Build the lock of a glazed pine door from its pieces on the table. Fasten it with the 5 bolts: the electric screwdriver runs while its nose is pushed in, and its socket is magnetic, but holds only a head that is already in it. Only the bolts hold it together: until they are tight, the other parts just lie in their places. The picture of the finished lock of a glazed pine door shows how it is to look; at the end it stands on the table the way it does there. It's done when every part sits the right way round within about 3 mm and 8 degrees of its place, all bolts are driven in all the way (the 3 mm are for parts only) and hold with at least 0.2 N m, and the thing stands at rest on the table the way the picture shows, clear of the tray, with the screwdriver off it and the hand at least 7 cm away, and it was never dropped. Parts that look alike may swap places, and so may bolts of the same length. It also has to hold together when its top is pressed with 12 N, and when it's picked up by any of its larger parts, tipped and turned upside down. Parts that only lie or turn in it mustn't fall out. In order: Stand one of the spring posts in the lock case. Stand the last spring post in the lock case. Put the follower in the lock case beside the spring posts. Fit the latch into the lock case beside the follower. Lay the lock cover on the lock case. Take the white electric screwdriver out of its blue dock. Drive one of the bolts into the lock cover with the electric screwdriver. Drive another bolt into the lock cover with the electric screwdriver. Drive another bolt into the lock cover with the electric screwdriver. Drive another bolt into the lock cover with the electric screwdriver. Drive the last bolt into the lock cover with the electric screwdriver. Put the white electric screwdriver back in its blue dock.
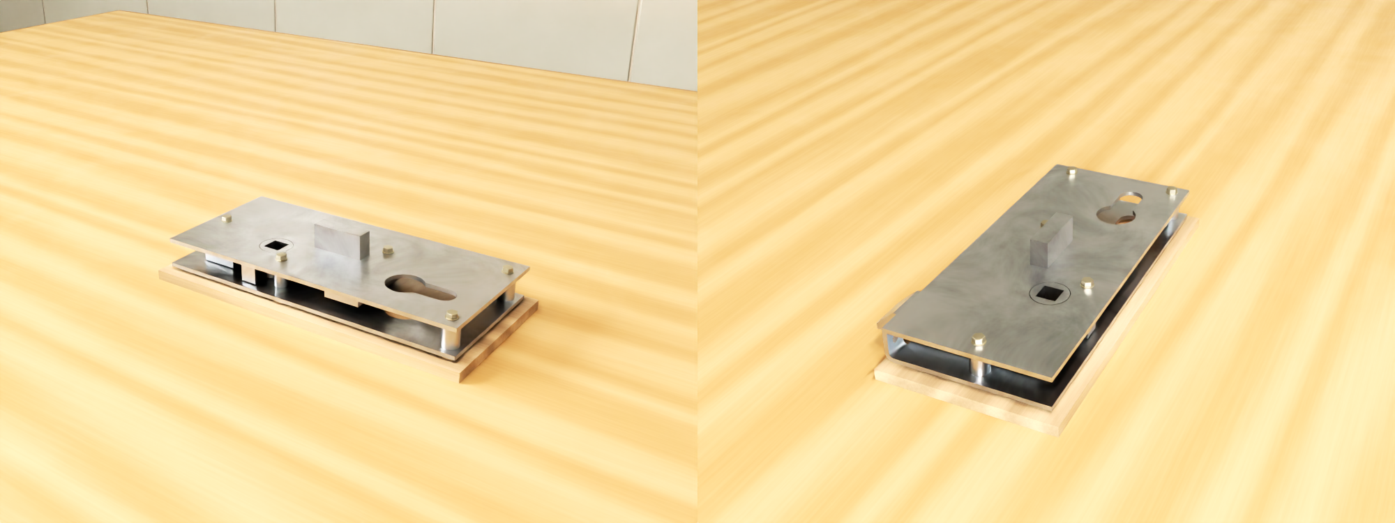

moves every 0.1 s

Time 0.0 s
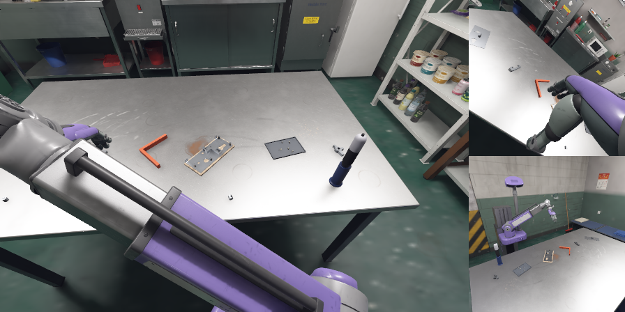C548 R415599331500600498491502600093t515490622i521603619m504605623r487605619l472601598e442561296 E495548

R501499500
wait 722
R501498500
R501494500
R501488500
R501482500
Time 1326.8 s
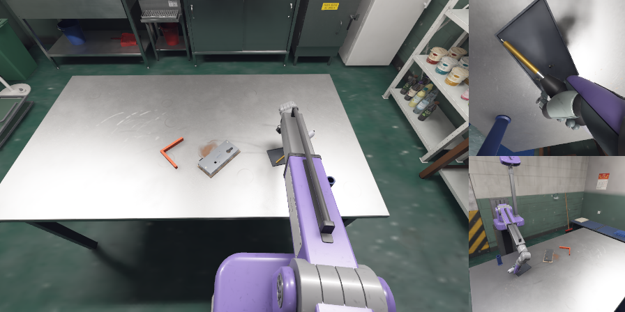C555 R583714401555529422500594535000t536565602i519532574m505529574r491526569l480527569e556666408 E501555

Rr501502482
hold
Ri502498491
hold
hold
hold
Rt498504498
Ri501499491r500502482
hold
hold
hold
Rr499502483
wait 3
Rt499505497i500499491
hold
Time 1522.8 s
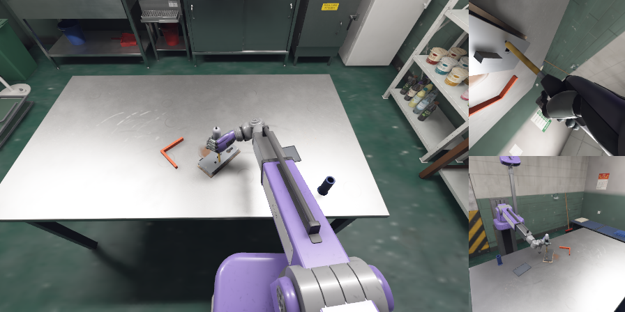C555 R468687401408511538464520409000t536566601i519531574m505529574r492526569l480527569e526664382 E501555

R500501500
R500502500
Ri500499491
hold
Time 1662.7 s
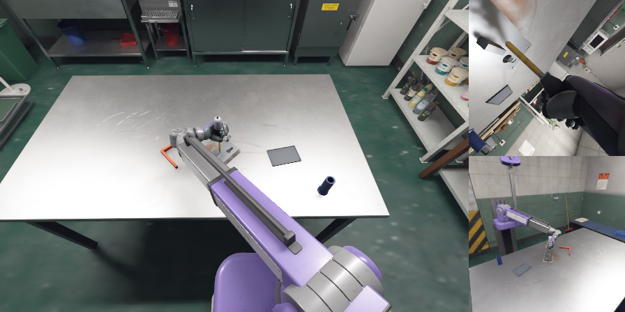C555 R497688407597511478519520596000t536565601i519531573m505529574r492526569l480527569e458665372 E501555

hold
R501502499
hold
R502502499t498504499
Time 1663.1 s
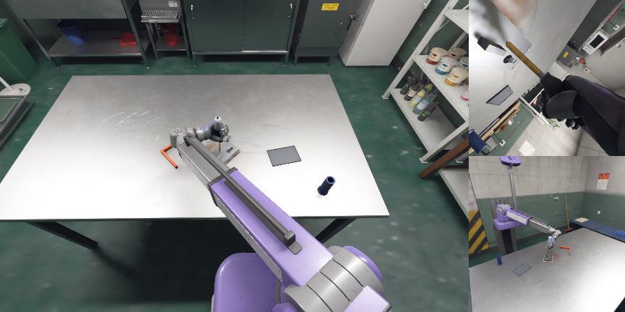C555 R497688407597512478519520596000t536565601i519531573m505529574r492526569l480527569e458665372 E501555

hold
R502502500
hold
hold
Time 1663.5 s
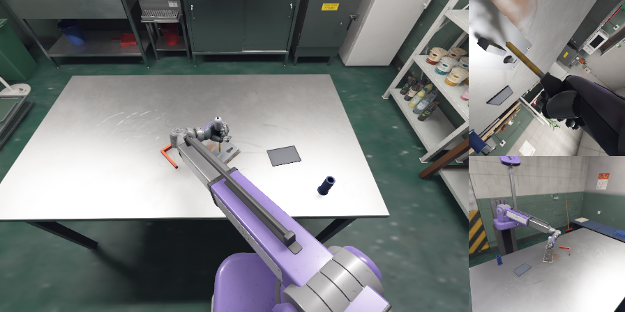C555 R497688407597512478519520596000t536565603i519531573m505529574r492526569l480527569e458665372 E501555

R502502499t497505497
hold
R502503499
Rt498505497
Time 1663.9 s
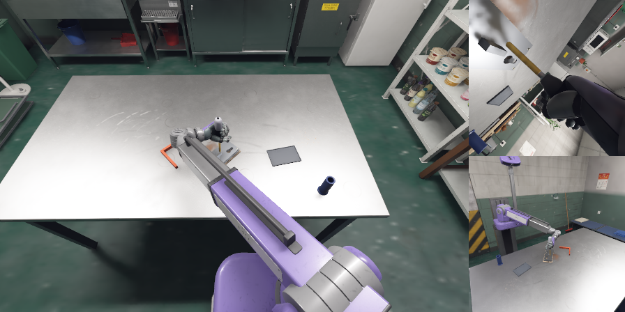C555 R498688407597512478519520596000t536565603i519531573m505529574r492526569l480527569e458665372 E501555

hold
hold
Rt498505496
hold
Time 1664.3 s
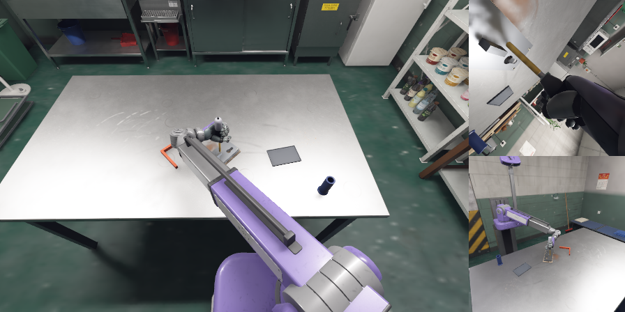C555 R498688407597512478519520596000t536565602i519531573m505529574r492526569l480527569e458665372 E501555

R502502500
R502503500
hold
Rt498504498
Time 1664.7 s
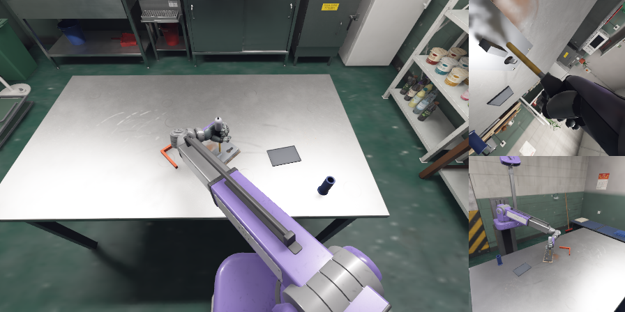C555 R498689407597512478519520596000t536566601i519531573m505529574r492526569l480527569e458665372 E501555

hold
hold
R502502499
hold
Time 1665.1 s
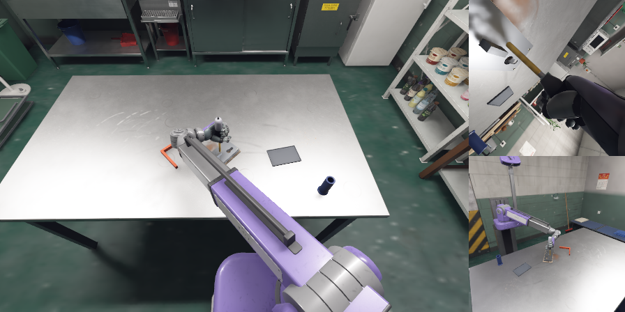C555 R498689407597512479519520596000t536565601i519531573m505529574r492526569l480527569e459665372 E501555

R502503499t498504498
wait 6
R502503500
hold
hold
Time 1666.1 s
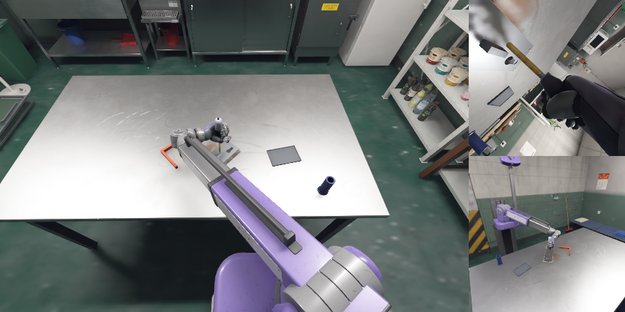C555 R498689407597513478519520596000t536565601i519531573m505529574r492526569l480527569e459665372 E501555

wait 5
Rt498505498
hold
hold
hold
hold
R502502500
R501501500
R501499500500498497500
R500497500500497498500t498505496
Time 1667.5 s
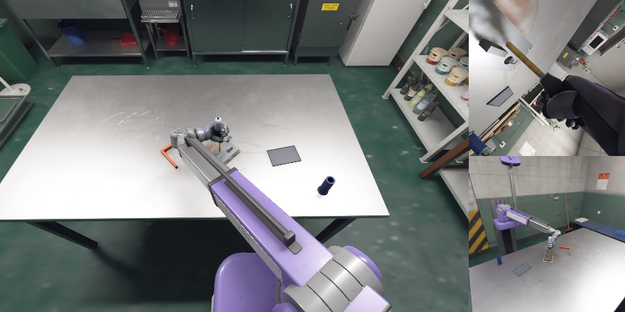C555 R498688407597512480517520596000t536565602i519531573m505529574r492526569l480527569e459665372 E501555

R500495500500497498500
R499494501499497498500
R499492501t498505497
R499489501500499499500
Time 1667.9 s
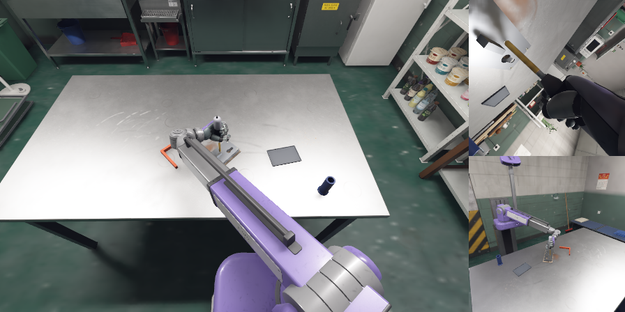C555 R497686408598510483515521597000t536566601i519531574m505529574r492526569l480527569e459664370 E501555

R499487502
R498488504
R499491504t498505498
hold
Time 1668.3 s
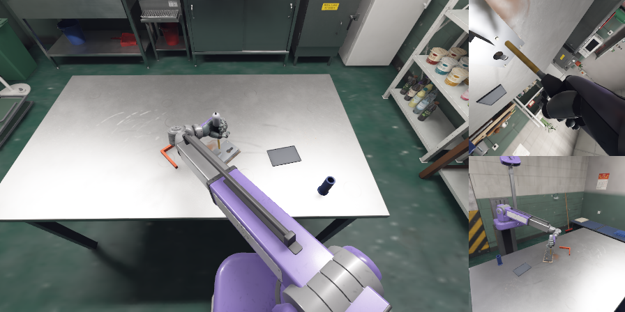C555 R496683409598510483515521597000t536566601i519531574m505529574r492526569l480527569e458661371 E501555

hold
hold
Rt498505497
hold
Ri500499491
hold
hold
hold
Ri501499491
hold
Rr499503484
hold
hold
hold
hold
hold
hold
hold
Rt498504497
Rr500503484
hold
Rt498504498
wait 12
Rr500502483
hold
hold
hold
hold
hold
hold
hold
hold
hold
Ri501498491
hold
hold
hold
hold
hold
hold
Ri501499491
hold
hold
R502497499
R506495500
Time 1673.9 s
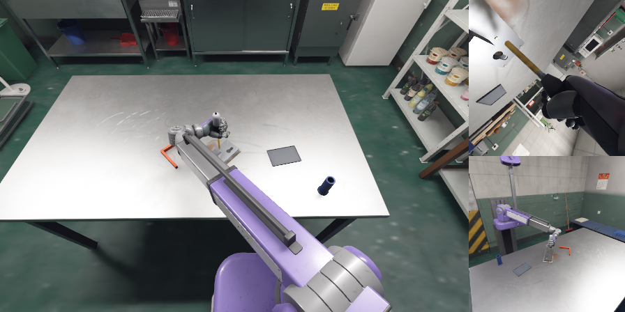C555 R496683409598510483515521597000t536565601i519531574m505529574r492526569l480527569e458661372 E501555

R512492501500502501500
R521488502500504501500
R530484503500505501500
R540480504500506501500
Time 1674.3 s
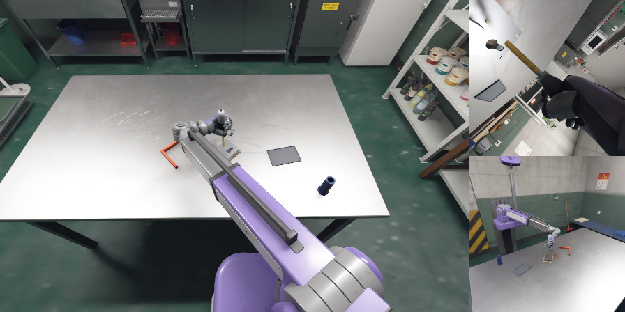C555 R503680410597510479519521596000t536565601i519531574m505529574r492526569l480527569e463658374 E501555

R546479503500507501500
R550480500500508501500t498505498
R551483496501508500500i501499490
R552486493501507500500
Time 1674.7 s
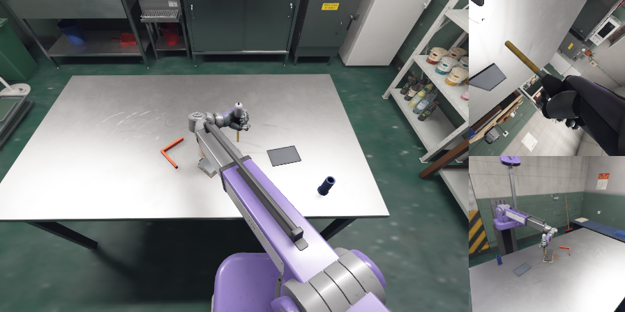C555 R520673410595510470528521594000t536565602i519531574m505529574r492526569l480527569e477652378 E501555

R553490490500507500500
R553494487500508501500
R551498485500508501500
R546500485500507501500
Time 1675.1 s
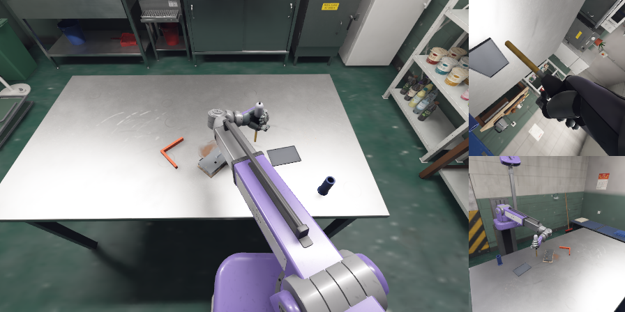C555 R540671406591510460537521591000t536565602i519531574m505529574r492526569l480527569e494650378 E501555

R539501486500505501500
R527502489500504500500
R517502492501503500500
hold
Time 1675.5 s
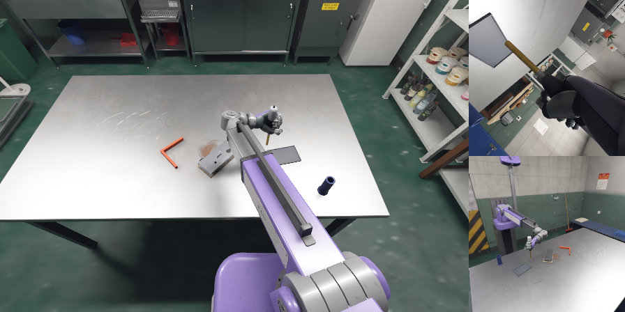C555 R551672402589510455542521588000t536565602i519531574m505529574r492526569l480527569e503651377 E501555

R503500498t497505496
hold
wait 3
Rt498504498
hold
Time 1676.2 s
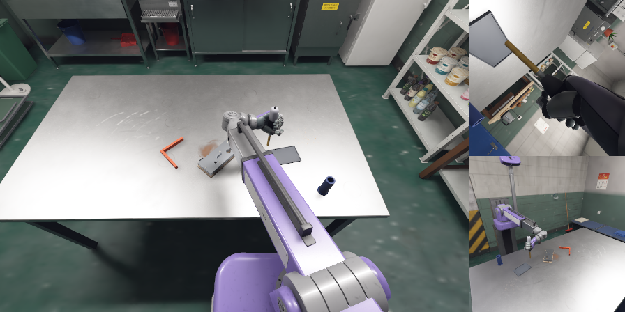C555 R552672402589510455543521588000t536566601i519531574m505529574r492526569l480527569e503651376 E501555

B499499500
Rr500503484 B492496500
B478489500
Rt498504499 B464481500
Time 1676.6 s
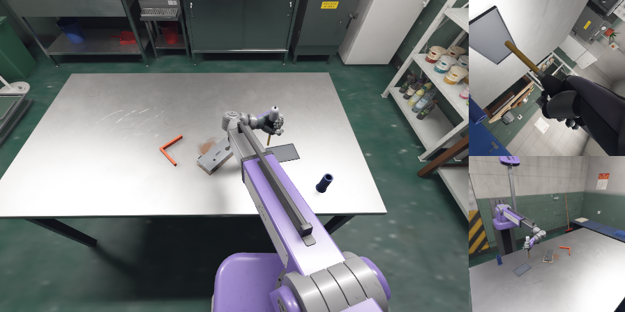C555 R556671400589510455543521588000t536566601i519531574m505529574r492526569l480527569e507650376 E501555

B456476500
B455476500
B461479500
B472485500
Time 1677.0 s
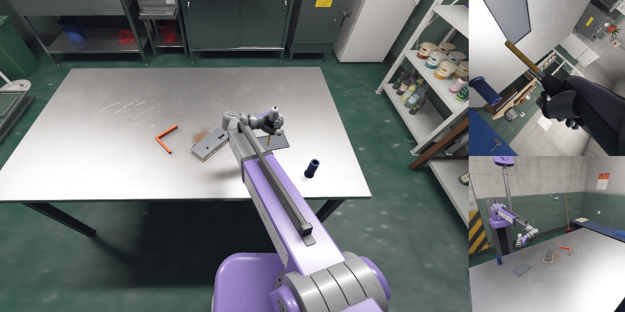C555 R555667398588510454543521588000t536565603i519531574m505529574r492526569l480527569e506646375 E501555

hold
hold
Rt498505497
hold
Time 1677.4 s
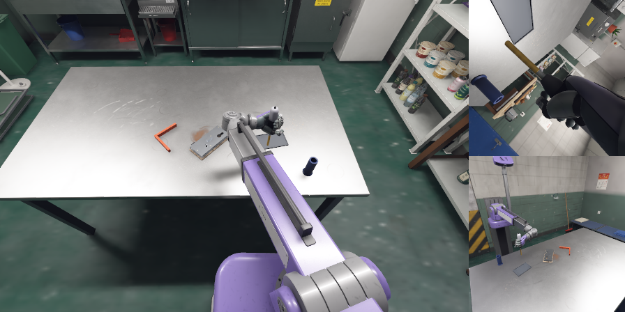C554 R555666401588510454543521588000t536565603i519531574m505529574r492526569l480527569e507645376 E501555

hold
hold
hold
Rt498505496
hold
hold
hold
Rt498504498
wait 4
R505495499500501501500
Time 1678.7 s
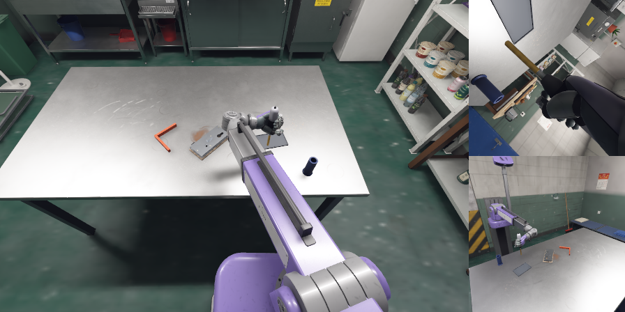C554 R555666402588510454543521588000t536566601i519531574m505529574r492526569l480527569e507645377 E501555

R511492498500502501500
R522487494501504501500
R532483489501505501500t498503498r499502483
R542480483500507500500
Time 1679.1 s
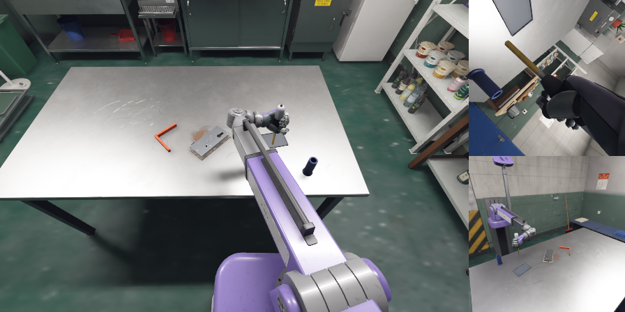C554 R561662400586510450547521586000t536566601i519531574m505529574r492526569l480527569e512642377 E501555

R548479478500509500500
R551481474500510500500t498504499
R552484470501510501500i500499490
R550491467500509501500
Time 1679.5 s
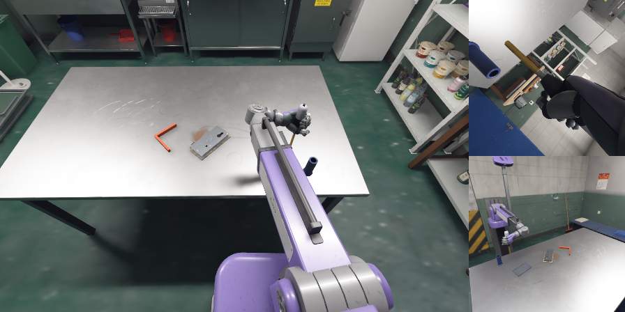C554 R579656391580510440557521580000t536565602i519531574m505529574r491526569l480527569e528636373 E501555

R548495466500509501500r500503483
R544501467500508500500
R539505471500507500500
R528510477500505500500
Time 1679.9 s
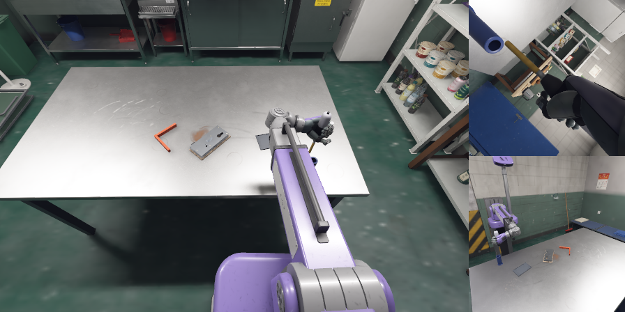C554 R596656378573510432565522573000t536565603i519531573m505529574r492526569l480527569e542636367 E501555

R517511484500504501500
R507510492t498505497i501499490
R502508497
hold
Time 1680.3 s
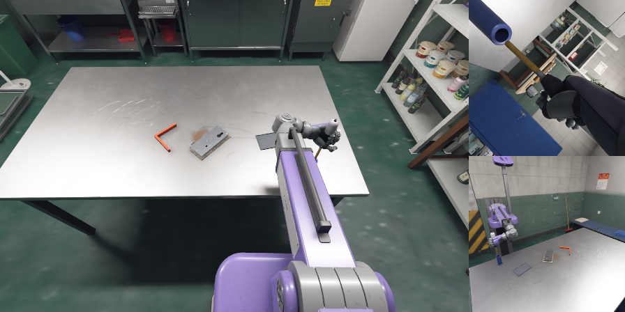C554 R600660374570510429568522570000t536565602i519531573m505529574r492526569l480527569e546639365 E501555

hold
hold
Rt498505497
R501499499501500500500
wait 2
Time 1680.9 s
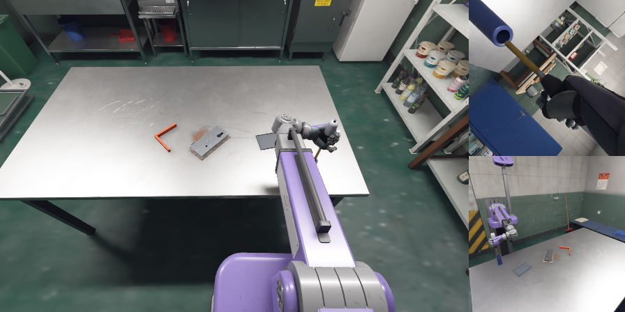C554 R600660374570510430568522570000t536565602i519531573m505529574r492526569l480527569e546640365 E501555

R500499500
hold
hold
Rt498505496
hold
Rr500503483
hold
Rt498504498i502499491
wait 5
Ri501499490
Rt498504499
hold
hold
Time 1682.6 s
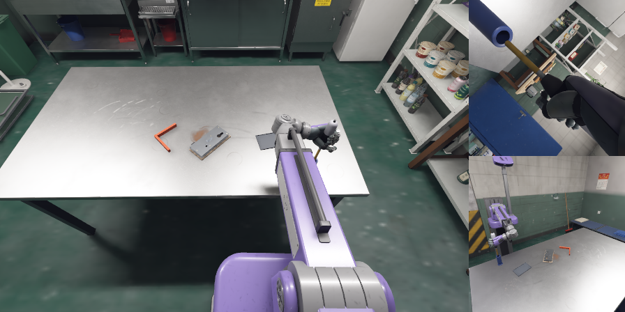C554 R600660374570510430568522570000t536565602i519532573m505529574r492526569l480527569e546640365 E501555

hold
Ri500500491
hold
hold
Rt497504497
hold
hold
Ri501499491
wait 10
Ri501498490
hold
Rt498503498
hold
hold
hold
Rt499504499
hold
Rt499504498
hold
hold
Ri501499491r500502483
hold
hold
hold
hold
hold
R500500499
R500502499
R500506500501500501500
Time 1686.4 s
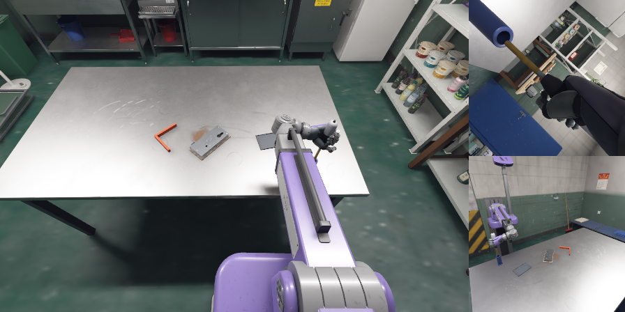C554 R600661374570510430568522570000t537565602i519531573m505529574r492526569l480527569e546640365 E501555

R500510500
R500517500
R500524499
R500529499
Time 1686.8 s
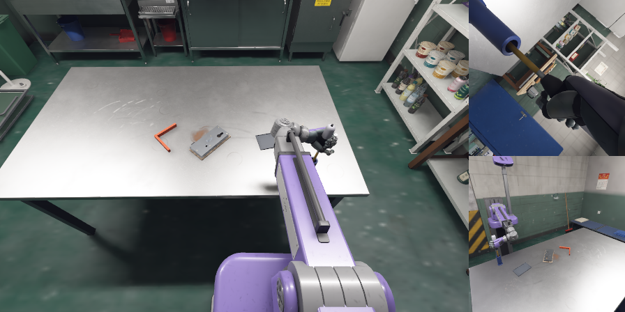C554 R600667375570510430568521570000t537565602i519531573m505529574r492526569l480527569e546645366 E501555

R500532498501499502500
R500531499t498505497
R500527500
R500520501
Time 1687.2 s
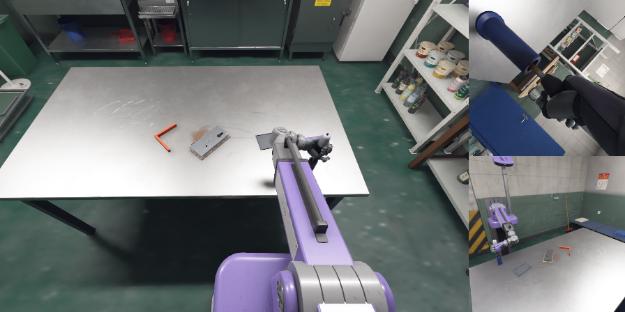C554 R599679374571510430567522571000t537565602i519531573m505529574r492526569l480527569e546655366 E501555

R500514500
R500508499
R500503499t497505498r499502483
hold
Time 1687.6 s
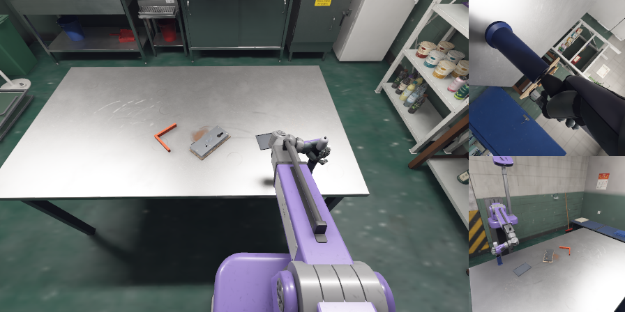C554 R599683375571511430567522571000t536565602i519531574m505529574r492526569l480527569e546658366 E501555

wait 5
Rr500503483
R500499499t498505497
R500500499
R500501499
R501502499
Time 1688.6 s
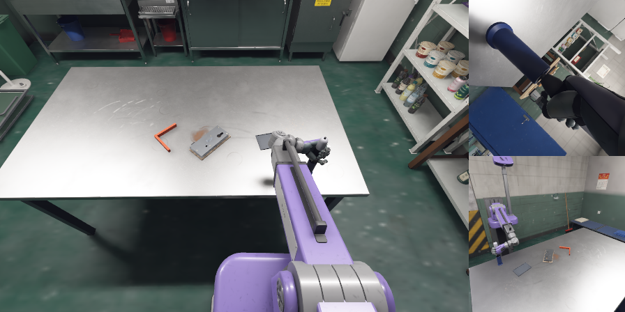C554 R599684375571511430567522571000t536565602i519531574m505529574r492526569l480527569e545658366 E501555

R501503499
R501504500
R500504500
R500504500
